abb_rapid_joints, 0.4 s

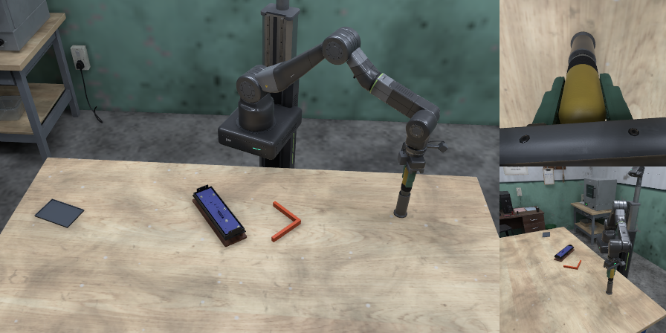R joints -82 60 47 0 74 -38, 220 658 162, -1 -2 -100, 87 49 -1, 36. Torso joints 459. Base. Camera 1659 827 1344, -68 -37 -64, -46 89 -2
MoveAbsJ [-81.8,59.7,47.3,-0.1,73.7,-37.5], vmax, fine, tool0;
g_MoveTo 35.6;
Set_torso [458.9];
Set_base [0.0,0.0,0.0];

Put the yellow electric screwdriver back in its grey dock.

MoveAbsJ [-81.9,59.7,47.7,-0.6,72.8,-37.3], vmax, fine, tool0;
g_MoveTo 59.6;
